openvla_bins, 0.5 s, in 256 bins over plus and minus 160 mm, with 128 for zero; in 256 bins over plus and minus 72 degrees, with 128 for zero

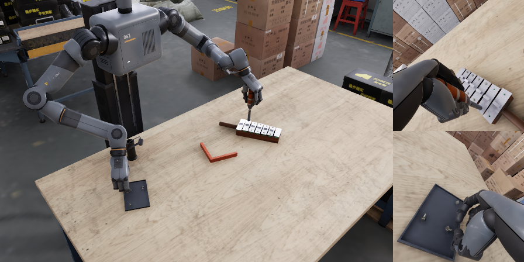R -282 230 1325, 2 83 56, 9 56 -82, 3, tips 17 33 108, 25 60 109, 6 44 75, -13 40 67. L 261 -141 1596, -1 78 62, -75 -42 51, 21, tips 17 -27 124, 25 -64 124, 6 -65 124, -14 -43 56. Base. Camera 991, -1 -81 -59

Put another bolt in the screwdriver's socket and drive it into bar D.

128 128 128 128 128 128 7 128 128 128 128 128 128 128 128 128 128 128 128 128 128 128 128 128 128 17 128 128 128 128 128 128 128 128 128 128 128 128 128 128 128
